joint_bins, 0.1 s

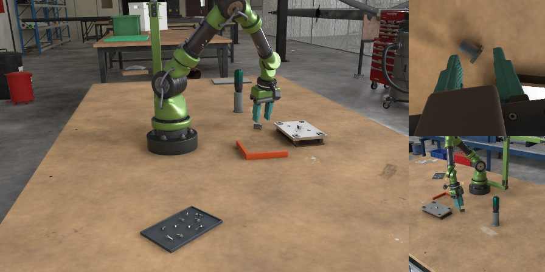R joints 37 37 58 120 -40 47 -84, 342 119 809, -4 23 -97, 95 31 4, 40. Camera -70 -1216 1199, 14 94 -32, 99 -15 -2

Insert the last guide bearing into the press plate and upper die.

126 133 129 121 122 141 106 108
